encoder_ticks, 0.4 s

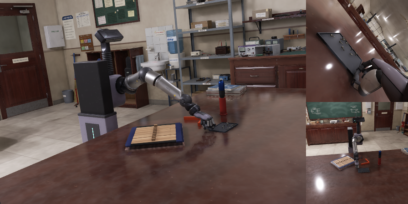R joints 49 126 63 63 -38 -11 9, -47 -781 1, 1 -15 -99, -3 -99 15, 0, tips 15 37 88, 17 46 90, 5 38 53, -9 36 47. Torso joints 605. Base. Camera -1496 -1586 526, 77 61 -20, 60 -79 -11
2608,3483,2760,2766,1615,1921,2152,0,15,37,88,17,46,90,5,38,53,-9,36,47,605,0,0,2048

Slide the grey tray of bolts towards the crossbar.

2648,3500,2733,2765,1610,1917,2128,0,15,41,86,17,37,87,5,38,54,-9,36,47,605,0,0,2048
